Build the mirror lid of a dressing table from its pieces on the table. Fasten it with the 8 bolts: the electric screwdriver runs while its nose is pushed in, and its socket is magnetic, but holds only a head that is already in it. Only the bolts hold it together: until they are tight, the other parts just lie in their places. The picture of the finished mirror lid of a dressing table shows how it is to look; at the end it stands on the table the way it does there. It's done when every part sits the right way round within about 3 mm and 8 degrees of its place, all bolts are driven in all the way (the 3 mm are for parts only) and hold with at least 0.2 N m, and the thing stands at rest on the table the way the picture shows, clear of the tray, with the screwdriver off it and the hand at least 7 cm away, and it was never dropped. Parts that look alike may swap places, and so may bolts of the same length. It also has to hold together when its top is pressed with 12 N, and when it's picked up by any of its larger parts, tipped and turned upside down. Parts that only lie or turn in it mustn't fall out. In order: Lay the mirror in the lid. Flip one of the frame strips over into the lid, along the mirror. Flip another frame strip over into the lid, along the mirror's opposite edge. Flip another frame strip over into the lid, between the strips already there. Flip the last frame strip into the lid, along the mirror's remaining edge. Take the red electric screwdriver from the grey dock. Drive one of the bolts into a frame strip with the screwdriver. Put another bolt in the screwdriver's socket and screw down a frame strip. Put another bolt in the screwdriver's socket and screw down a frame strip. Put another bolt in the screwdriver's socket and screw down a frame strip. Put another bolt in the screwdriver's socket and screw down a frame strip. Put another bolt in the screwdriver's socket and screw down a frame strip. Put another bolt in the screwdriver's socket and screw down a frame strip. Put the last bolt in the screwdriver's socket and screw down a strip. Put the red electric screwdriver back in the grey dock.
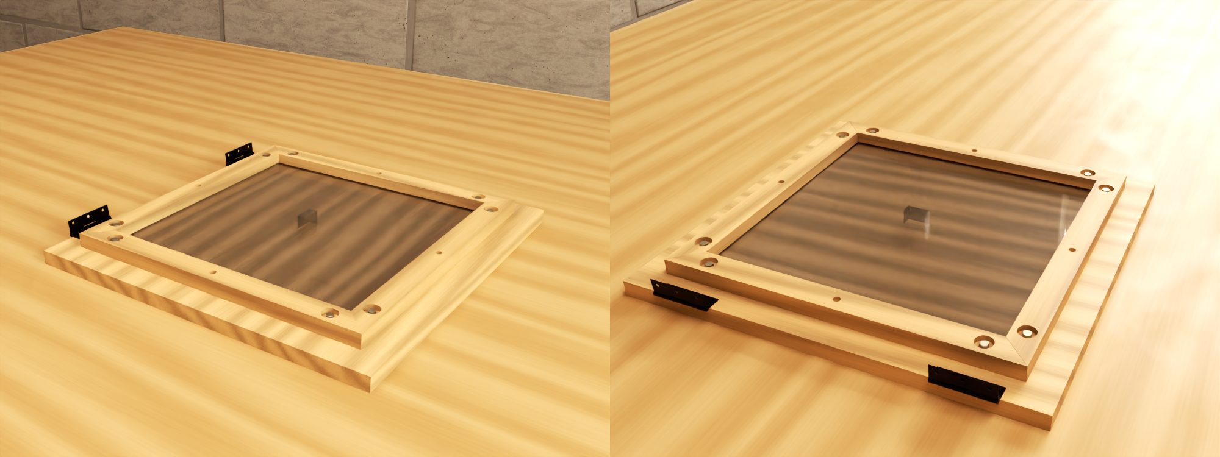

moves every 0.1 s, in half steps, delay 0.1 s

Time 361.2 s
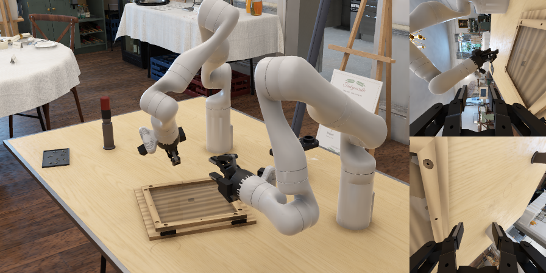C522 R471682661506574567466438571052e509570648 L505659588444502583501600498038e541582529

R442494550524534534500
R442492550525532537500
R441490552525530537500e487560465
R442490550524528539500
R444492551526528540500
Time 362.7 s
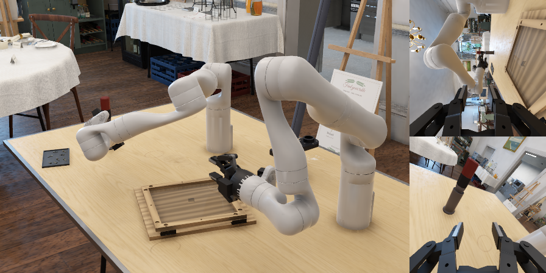C522 R420676704511522597588453501052e483629629 L505659588444502583501600498038e541582529

R443492553526506549500
R447490555525504546500
R454490559523502540500
R464494556519502531500
R483496548511500517500
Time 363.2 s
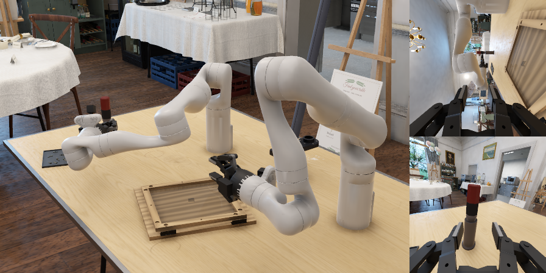C522 R407674717510506599599491490052e474647632 L505659588444502583501600498038e541582529

R498496533
R503498515
R501500503
hold
hold
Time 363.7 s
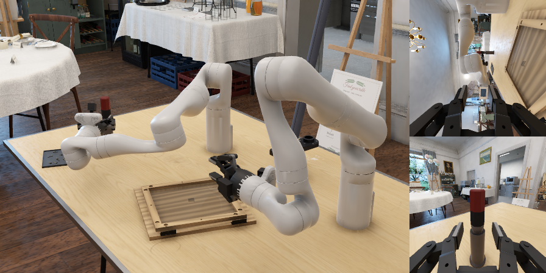C522 R405673725510502599599499490052e471651634 L505659588444502583501600498038e541582529

hold
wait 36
R502500505
R501500519
R503500531497500501500
R504500539
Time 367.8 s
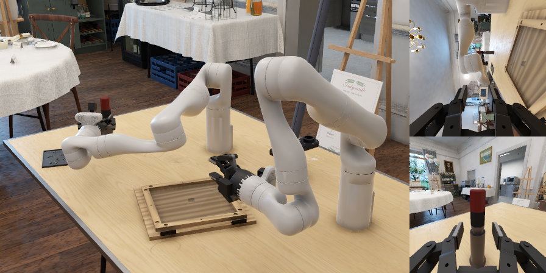C522 R405673726510502599600499490052e471651634 L505659588444502583501600498038e541582529

R504500539
R505502540
R506502535
R504500530
R503500523
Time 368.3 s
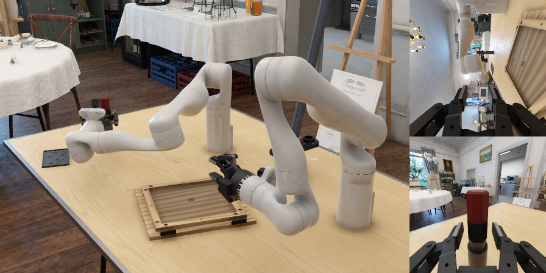C522 R406674737510503599599499490052e470651634 L505659588444502583501600498038e541582529

R502500513
hold
hold
R500500500500498500460
R500500500500500500460
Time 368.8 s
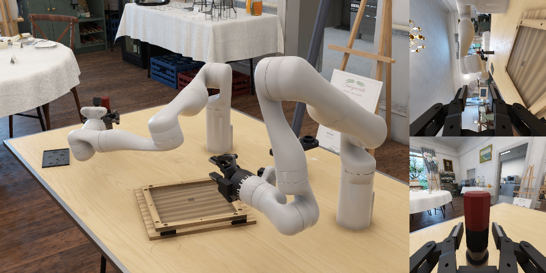C522 R406674740510503599599499490052e470651634 L505659588444502583501600498038e541582529

R501500498500500500460
R500500500500500500460
R502500501500500500490
R502500501500500500490
R502500501500500500490
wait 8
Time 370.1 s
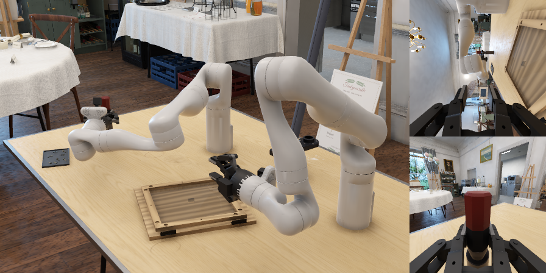C522 R406674740509503599600500491032e470651634 L505659588444502583501600498038e541582529

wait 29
L500500500500500500514
R500492500 L497498501495500502500
R500476500 L494494503485500503500
R500456500 L488486509472502505500
R500446500 L483478514458504506500
R500436500 L480474516448506508500
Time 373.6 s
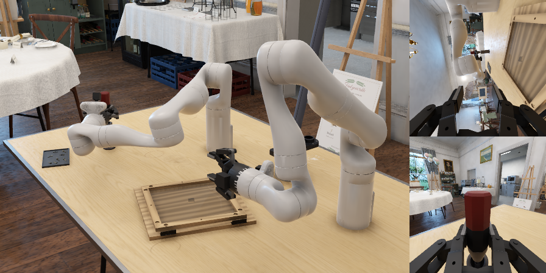C522 R406668740510503599600499490032e470648634 L503657590445513583498599483052e542575534

R502420501e506458494 L481474514445508508500
R500412500 L480474516446512507500
R498412499 L478474515444514506500
R502422492497502494500 L480472516444518506500
R509440480489502483500 L481472517445520504500
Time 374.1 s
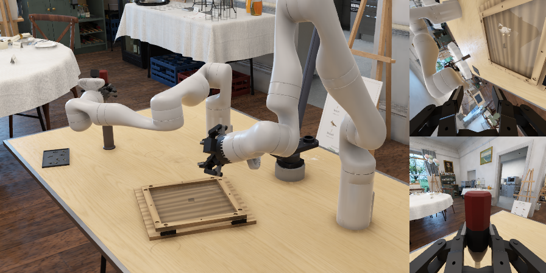C522 R406646740510504599599499490032e471635632 L498652594451549572486578439052e556547564

R517464466480502470500 L480472516448522503500
R523488458471502461500 L478472515449524501500
R525502455469502457500 L481472514450526500500
R525508455469502457500 L482472515454526497500
R525510455470500460500 L483476514456526496500
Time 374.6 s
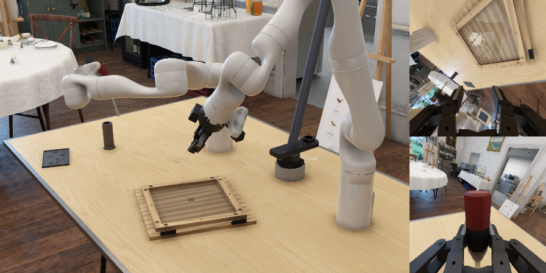C522 R412641730515523596593465493032e475610635 L493645598464577552468542415052e574536585

R527510456469498462500 L483476514457528495500e506496542
R527510456467496461500 L483474514458532493500
R525510455465494460500 L481474514457534490500
R525510455465494460500 L481476514459534487500
R526508453462492461500 L481476517460536485500
